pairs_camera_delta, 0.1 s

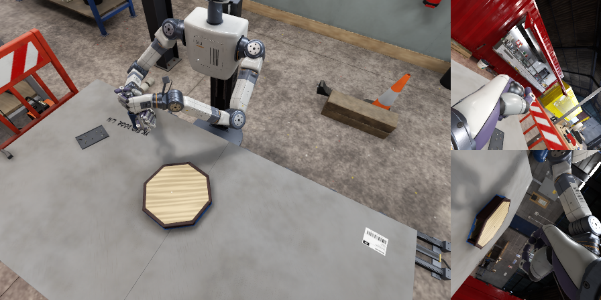R -373 -89 1046, -11 92 -37, 99 11 -1, 0, tips 18 38 106, 20 51 108, 7 45 63, -10 43 56, -22 42 51. L -424 -229 900, -89 -43 16, 43 -65 62, 0, tips 36 -65 102, 20 -35 72, 5 -33 72, -9 -29 69, -21 -28 67. Base. Camera 1048, 5 -54 -84

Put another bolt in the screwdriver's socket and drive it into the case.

R: position x=+2 y=+0 z=-1 thumb thumb_x=+0 thumb_y=+4 thumb_z=-2 index index_x=+0 index_y=-3 index_z=-2 middle middle_x=+0 middle_y=+0 middle_z=+0 ring ring_x=+0 ring_y=+0 ring_z=+0 little little_x=+0 little_y=+0 little_z=+0 | L: position x=+0 y=+0 z=+0 rotation rx=-0.2 ry=+0.3 rz=-0.2 thumb thumb_x=-2 thumb_y=-9 thumb_z=-5 index index_x=+1 index_y=-8 index_z=-18 middle middle_x=-1 middle_y=-11 middle_z=-17 ring ring_x=-2 ring_y=-11 ring_z=-18 little little_x=-1 little_y=-13 little_z=-21 | base forward=+0 left=+0 turn_left=+0.0
